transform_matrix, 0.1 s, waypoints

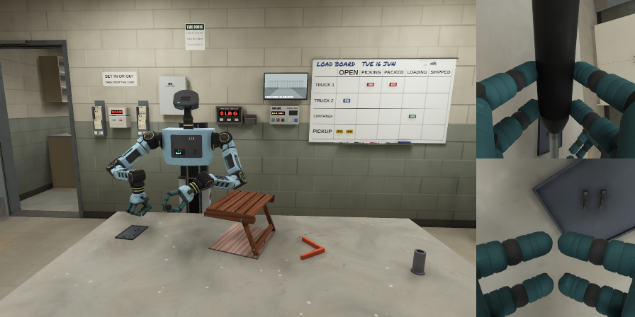R 453 -177 57, -1 0 -100, 79 -62 -1, 3, tips 19 -10 109, 19 9 109, -19 10 109, -19 -9 109. L 606 24 171, 53 -71 -46, -7 -57 82, 21, tips 19 19 130, 19 -18 130, -19 -18 130, -19 19 130. Base. Camera 1825 425 625, -98 -6 -18, -6 100 0
right matrix: 0.616 0.788 -0.006 0.453 0.788 -0.616 0.001 -0.177 -0.003 -0.005 -1.000 0.057; gripper: 0.003; thumb: 0.019 -0.010 0.109; index: 0.019 0.009 0.109; middle: -0.019 0.010 0.109; ring: -0.019 -0.009 0.109
left matrix: 0.847 -0.069 0.527 0.606 0.398 -0.575 -0.715 0.024 0.352 0.815 -0.460 0.171; gripper: 0.021; thumb: 0.019 0.019 0.130; index: 0.019 -0.018 0.130; middle: -0.019 -0.018 0.130; ring: -0.019 0.019 0.130
base: 0.000 0.000 0.000

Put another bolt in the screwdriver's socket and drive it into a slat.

right matrix: 0.446 0.895 -0.007 0.460 0.895 -0.446 0.000 -0.175 -0.004 -0.006 -1.000 0.056; index: 0.019 0.010 0.109
left matrix: 0.781 -0.233 0.580 0.602 0.349 -0.606 -0.714 0.072 0.518 0.760 -0.392 0.211; gripper: 0.007; thumb: 0.019 -0.003 0.121; index: 0.018 0.018 0.108; middle: -0.020 0.018 0.108; ring: -0.020 -0.016 0.109
base: 0.000 -0.001 0.001
